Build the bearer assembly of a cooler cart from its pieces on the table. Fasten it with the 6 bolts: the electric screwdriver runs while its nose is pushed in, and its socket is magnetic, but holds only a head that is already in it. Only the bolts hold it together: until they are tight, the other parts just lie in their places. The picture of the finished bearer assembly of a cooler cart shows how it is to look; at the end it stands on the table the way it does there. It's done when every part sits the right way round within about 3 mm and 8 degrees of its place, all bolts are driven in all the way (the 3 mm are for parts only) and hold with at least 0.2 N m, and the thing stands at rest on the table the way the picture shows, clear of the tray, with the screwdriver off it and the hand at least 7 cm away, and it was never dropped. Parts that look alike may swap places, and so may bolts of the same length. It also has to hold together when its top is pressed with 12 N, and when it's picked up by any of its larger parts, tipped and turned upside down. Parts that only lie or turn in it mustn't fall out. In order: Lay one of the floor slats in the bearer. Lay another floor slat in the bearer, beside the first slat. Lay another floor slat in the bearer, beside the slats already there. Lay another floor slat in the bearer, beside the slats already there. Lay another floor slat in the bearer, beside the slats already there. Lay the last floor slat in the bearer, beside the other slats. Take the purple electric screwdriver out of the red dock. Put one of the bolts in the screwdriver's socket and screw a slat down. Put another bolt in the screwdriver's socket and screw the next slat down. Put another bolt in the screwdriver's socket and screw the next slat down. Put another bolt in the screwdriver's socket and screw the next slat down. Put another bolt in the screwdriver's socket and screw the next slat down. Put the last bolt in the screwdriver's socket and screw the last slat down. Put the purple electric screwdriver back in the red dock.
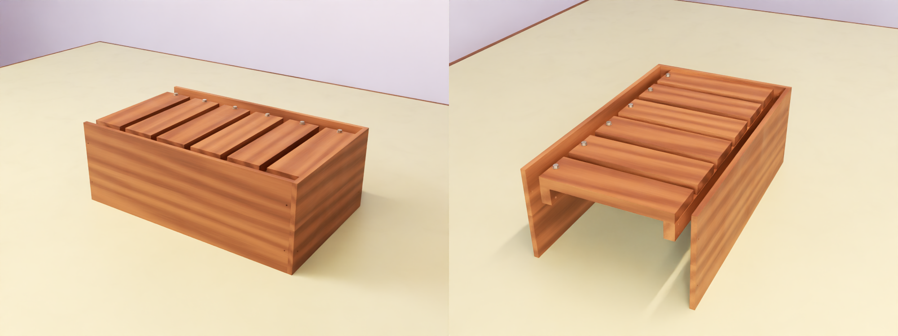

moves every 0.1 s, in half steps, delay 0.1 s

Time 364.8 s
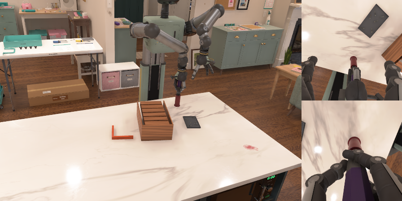C528 R563713700501600499440501580024t500487643i523493640m500528646r477493640e503601681 L592671674500600499421499438126t500574646i523399630m500426647r477401632e619573742

hold
hold
Rt500527484
hold
hold
hold
hold
hold
hold
hold
Rm500475491
Rr500501500
hold
hold
Rr500499500
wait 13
Rt500527485 Lt500499500m500501500
R494496507 L503494511500494500500t500495500m500505500
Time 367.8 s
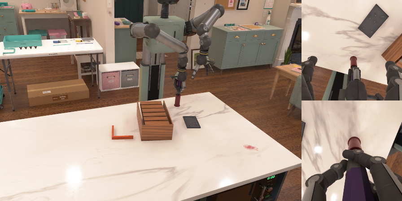C528 R563713700501600499440501580024t500487643i523493640m500528646r477494641e503601681 L592671674500600499421499438126t500575645i523397629m500426647r477398629e619573742

R496492507 L510492522500486500500t500492500m500508500
R496480505 L520498537502474501500t500490500m500510500
R496462505t500527484 L527510550502462501500t500490499m500510499
R496438505t500528484i500499500m500473491 L531532555502454501500t500491499m500510499
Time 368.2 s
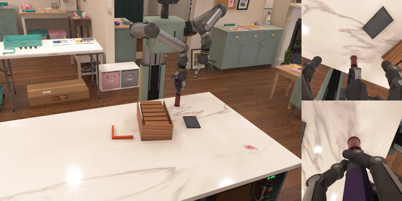C528 R562711700501600500440501580024t500487643i523494641m500529646r477494641e503600681 L595671679500600500431500427112t500566646i523397629m500436647r477398629e623572744

R499422502m500471491r500498500 L531554555504448499500t500493500m500510500
R504416501m500471490 L526572545504444499500t500494500m500510500
R506414502501502502500i500498499r500498499 L520584537502444499500t500494500m500511500
R509412505502508501500m500470490 L515592534502444499500t500493499m500512496
